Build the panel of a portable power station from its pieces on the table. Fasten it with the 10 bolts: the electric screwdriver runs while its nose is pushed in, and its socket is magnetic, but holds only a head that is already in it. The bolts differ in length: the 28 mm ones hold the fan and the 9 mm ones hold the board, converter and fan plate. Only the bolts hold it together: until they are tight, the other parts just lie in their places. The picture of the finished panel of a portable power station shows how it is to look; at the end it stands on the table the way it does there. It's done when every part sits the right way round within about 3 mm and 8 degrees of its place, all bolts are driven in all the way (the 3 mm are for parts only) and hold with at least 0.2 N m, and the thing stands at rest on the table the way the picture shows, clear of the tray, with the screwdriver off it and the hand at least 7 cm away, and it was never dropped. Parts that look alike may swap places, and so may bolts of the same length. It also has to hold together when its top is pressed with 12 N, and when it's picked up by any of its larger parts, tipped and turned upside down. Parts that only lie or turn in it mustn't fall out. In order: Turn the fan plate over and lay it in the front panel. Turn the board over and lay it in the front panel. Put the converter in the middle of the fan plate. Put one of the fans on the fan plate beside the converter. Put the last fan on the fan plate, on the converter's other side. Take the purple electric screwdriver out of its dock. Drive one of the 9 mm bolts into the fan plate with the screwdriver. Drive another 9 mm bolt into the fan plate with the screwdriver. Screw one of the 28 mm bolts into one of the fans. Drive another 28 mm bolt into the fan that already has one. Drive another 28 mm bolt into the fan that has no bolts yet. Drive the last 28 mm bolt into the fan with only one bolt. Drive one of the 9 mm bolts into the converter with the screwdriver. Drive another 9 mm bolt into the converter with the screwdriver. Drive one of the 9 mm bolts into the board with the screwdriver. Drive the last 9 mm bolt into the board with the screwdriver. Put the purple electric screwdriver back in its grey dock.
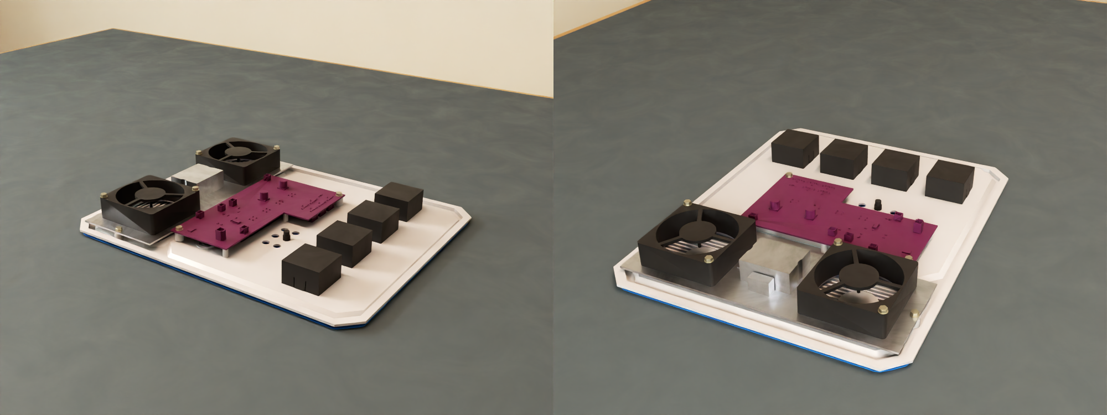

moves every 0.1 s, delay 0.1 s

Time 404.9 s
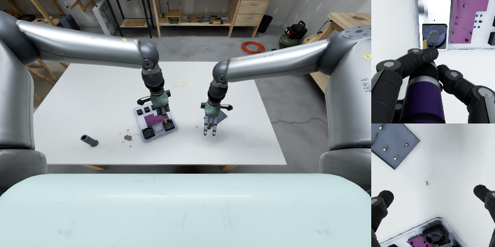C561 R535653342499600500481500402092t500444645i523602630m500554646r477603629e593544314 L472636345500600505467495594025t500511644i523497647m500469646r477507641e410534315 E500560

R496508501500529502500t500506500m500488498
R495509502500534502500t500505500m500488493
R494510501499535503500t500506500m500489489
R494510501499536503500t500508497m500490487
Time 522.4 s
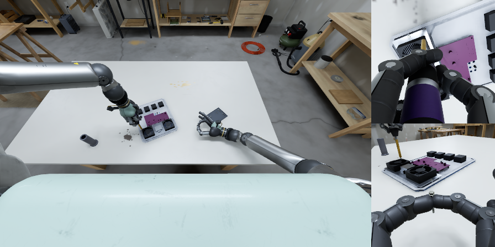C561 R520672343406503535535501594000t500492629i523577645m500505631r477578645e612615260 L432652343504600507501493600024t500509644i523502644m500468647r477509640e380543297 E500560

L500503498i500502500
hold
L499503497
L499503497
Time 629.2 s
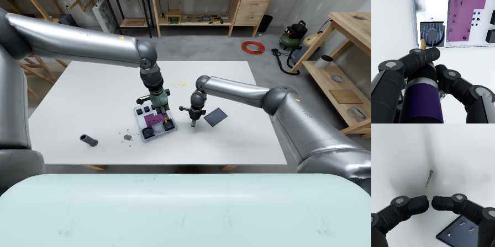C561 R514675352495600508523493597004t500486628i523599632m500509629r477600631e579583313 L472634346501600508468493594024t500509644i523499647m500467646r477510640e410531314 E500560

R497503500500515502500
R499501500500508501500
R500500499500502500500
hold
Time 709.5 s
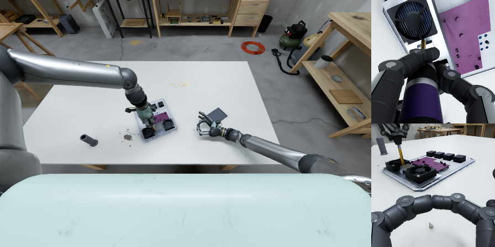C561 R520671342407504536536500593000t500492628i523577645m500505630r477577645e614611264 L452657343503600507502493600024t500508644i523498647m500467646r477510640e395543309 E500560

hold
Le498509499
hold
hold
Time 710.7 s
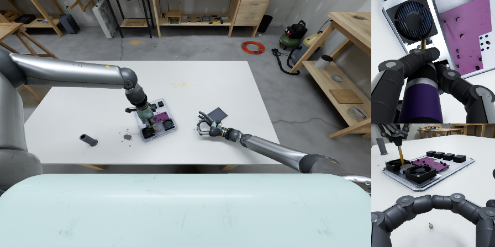C561 R520671343407504536536500593000t500492628i523577645m500505630r477577645e614611264 L452657344503600507502493600024t500508644i523498647m500467646r477510640e394546309 E500560

hold
L500503498
hold
L500503499
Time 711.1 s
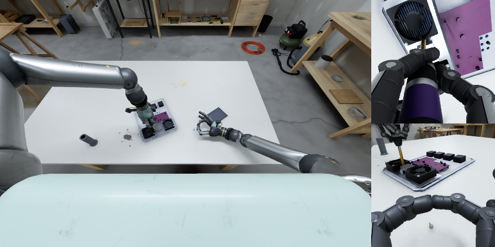C561 R520671343407504536536500593000t500492628i523577645m500505630r477577645e614611264 L452657344503600507502493600024t500508644i523498647m500467646r477510640e394546309 E500560

hold
hold
hold
L499503498
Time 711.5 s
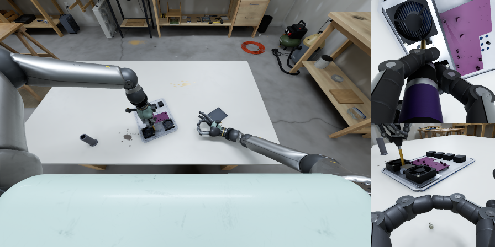C561 R520671343407504536536500593000t500492628i523577645m500505630r477577645e614611264 L452657344503600507502493600024t500508644i523498647m500467646r477510640e394546309 E500560

hold
hold
hold
hold
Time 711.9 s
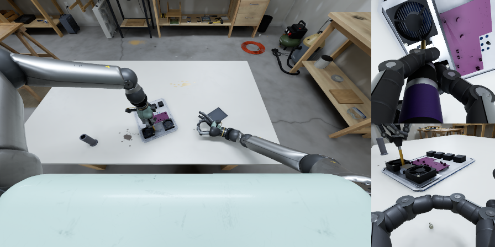C561 R520671343407504536536500593000t500492628i523577645m500505630r477577645e614611264 L451657344503600507502493600024t500508644i523498647m500467646r477510640e394546309 E500560

L500503499
hold
L500503498
hold
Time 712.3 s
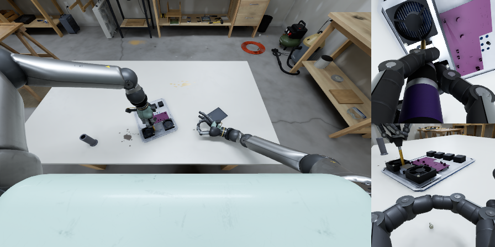C561 R520670343407504536536500593000t500492628i523577645m500505630r477577645e614611264 L452657344503600507502493600024t500508644i523498647m500467646r477510640e394546309 E500560

hold
hold
hold
hold
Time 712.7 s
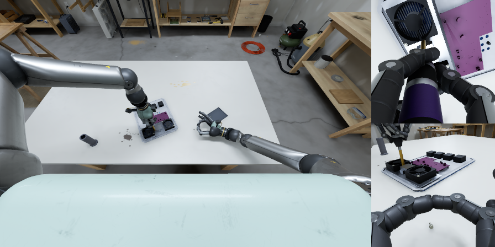C561 R520670343407504536536500593000t500492628i523577645m500505630r477577645e614611264 L452658344503600507502493600024t500508644i523498647m500467646r477511639e394546309 E500560

Lr500499501
hold
hold
Lr500501499
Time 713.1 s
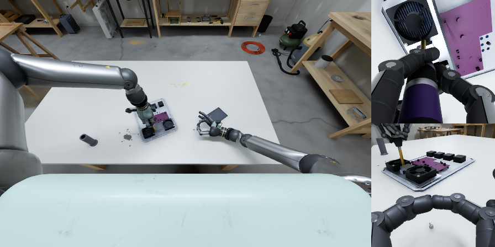C561 R520670343407504536536500593000t500492628i523577645m500505630r477577645e614611264 L452658344503600507502493600024t500508644i523498647m500467646r477510640e394546309 E500560

hold
hold
hold
hold
hold
hold
hold
hold
hold
hold
hold
hold
hold
hold
hold
hold
hold
hold
hold
hold
hold
hold
hold
hold
hold
hold
hold
Lr500500501
hold
hold
Lr500501499
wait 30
Lt500482490
hold
hold
hold
hold
hold
hold
hold
hold
hold
hold
hold
hold
hold
hold
hold
hold
hold
hold
hold
hold
hold
hold
hold
hold
hold
L500501498
L500499498
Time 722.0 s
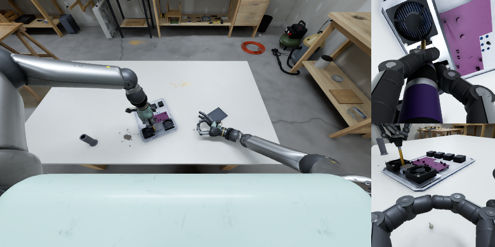C561 R520670343407504536536500593000t500492628i523577645m500505630r477577645e614611264 L452657344503600507502493600024t500508644i523498647m500467646r477510640e394546309 E500560

L500497498
L500496498
L500495499
L500492499
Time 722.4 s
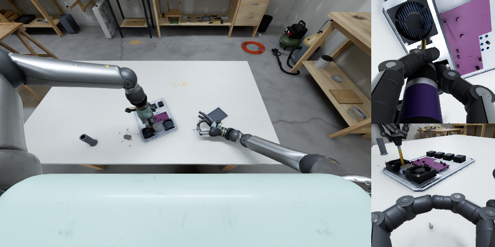C561 R520670342407504536536500593000t500492628i523577645m500505630r477577645e615611263 L452656343503600507502493600024t500509644i523498647m500467646r477510640e394545308 E500560

L501490499
L500491499r500501499
R502499498500500499500t500503498i500503499m500494497r500503499 L500488500
R506498497499500496500t500500499i500511495m500500499r500512494 L499483500
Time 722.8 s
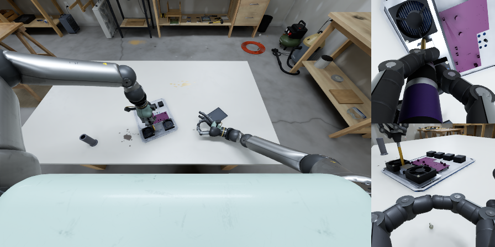C561 R520670342407504536536500593000t500492628i523578645m500505630r477578645e615611263 L452653343504600507502493600024t500509644i523498647m500467646r477510640e393543308 E500560

R512495495497499490500t500496500i500520488m500506500r500517490 L502476499500498500500
R518492493495499483500t500495501i500518488m500508501r500521486e527466503 L508470498500496500500
R522490492495497476500i500513491m500506501 L519469501500492500500
R521491491496494471500t500497501i500508493 L532475503499485500500
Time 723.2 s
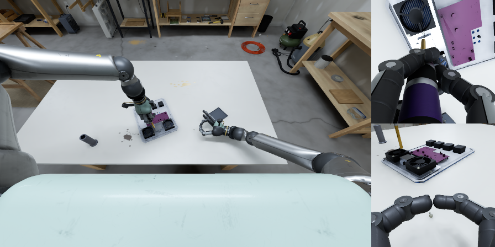C561 R527669340409524534535499594004t500488628i523596634m500510630r477597634e626598264 L454643344503600507497493600024t500509644i523498647m500467646r477510640e394538308 E500560

R519492492496491469500 L537481506499482500500
R519492494496489469500 L534485506500484500500e531493516
R517492494497487469500 L525489503500487500500
R514493493499484470500i500501500 L516492500500492500500
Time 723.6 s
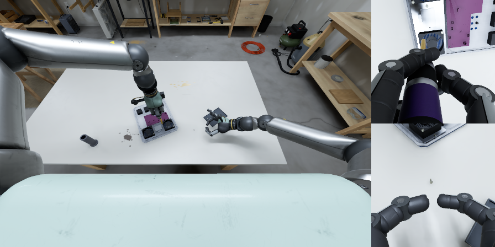C561 R535668337426564520520492598008t500486629i523602629m500512631r477602630e631584270 L469636346502600507474493596024t500509644i523498647m500467646r477510640e406536314 E500560

R510494494500480471500 L508495498500496500500
R506496496501477474500
R502497499503474477500
R498499499505472481500e472490540
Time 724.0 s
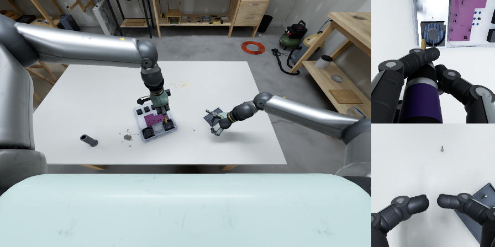C561 R541667334454589503485489598008t500486629i523603629m500512631r477602630e624578285 L472635346501600507468493594024t500509644i523498647m500467646r477510640e408535315 E500560

R494501500506469486500
R491502501507467489500
R488502501507467492500 L500498499
R487503501508466493500
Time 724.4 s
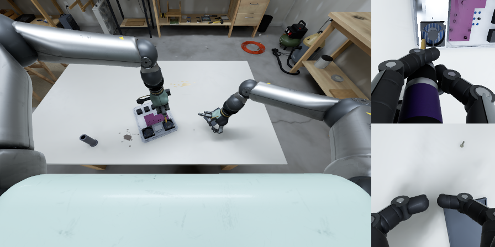C561 R539667334473596495440487579008t500486629i523603629m500512631r477602630e614575297 L472634346501600507468493595024t500509644i523498647m500467646r477510640e408535315 E500560

R487504501507466494500
R487504502506466495500
R487503502505466495500e474493519
R488503502505466495500
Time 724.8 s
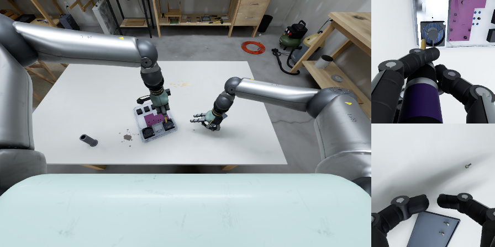C561 R534669336484598494408487537008t500486629i523603629m500512631r477602630e604573306 L472634346501600507468493595024t500509644i523498647m500467646r477510640e409535315 E500560

R488503502504466495500
R488504501503465495500
R488503502502466495500
R488504502501466496500e468492514 L500498499500499500500
